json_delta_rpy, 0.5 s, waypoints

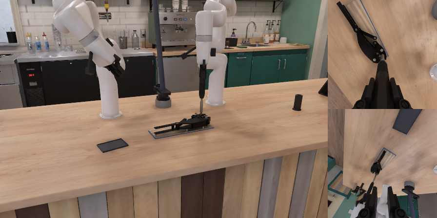R 430 -329 1079, -8 59 -80, -82 -49 -29, 19. L 343 91 1023, 0 0 -100, -92 38 0, 28. Camera 1464 -474 1268, -90 29 -32, 31 95 -1

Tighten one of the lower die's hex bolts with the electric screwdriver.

{"right": {"position": {"x": 0.0, "y": 0.0, "z": 0.1}, "rotation": {"roll": 0.1, "pitch": 0.1, "yaw": 0.0}}, "left": {"position": {"x": -0.4, "y": 1.2, "z": -5.6}, "grip": 0.14}}
